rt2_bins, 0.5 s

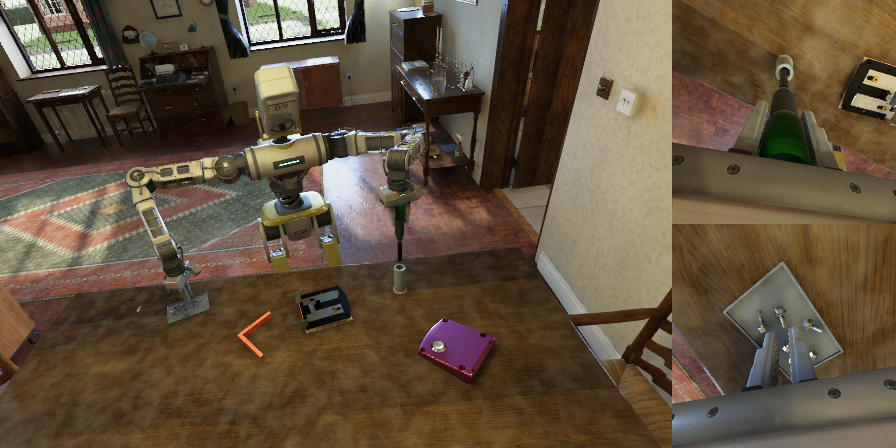R 274 -472 63, 0 0 -100, 95 -31 0, 13. L 489 264 306, 0 0 -100, 0 -100 0, 35. Base. Camera 1386 -146 987, -80 18 -57, 29 95 -11

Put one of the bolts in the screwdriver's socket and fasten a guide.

0 128 128 111 128 128 133 226 128 128 128 128 128 128 254 128 128 128
